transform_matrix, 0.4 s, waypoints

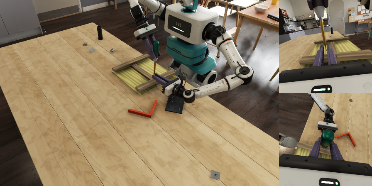R 439 119 231, -7 61 -79, 99 11 0, 32. L 440 125 87, 7 -100 -3, -100 -7 -1, 13. Base. Camera 1138 889 839, -46 -61 -65, -80 60 -1
right matrix: -0.086 0.994 -0.066 0.439 0.789 0.108 0.605 0.119 0.609 -0.001 -0.793 0.231; gripper: 0.032
left matrix: -0.006 -0.998 0.068 0.440 -0.032 -0.068 -0.997 0.125 0.999 -0.009 -0.032 0.087; gripper: 0.013
base: 0.000 0.000 0.000

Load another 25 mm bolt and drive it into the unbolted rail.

right matrix: -0.240 0.953 -0.184 0.420 0.756 0.302 0.581 0.100 0.609 0.001 -0.793 0.222; gripper: 0.000
left matrix: -0.123 -0.985 0.121 0.444 -0.212 -0.093 -0.973 0.155 0.970 -0.145 -0.197 0.084
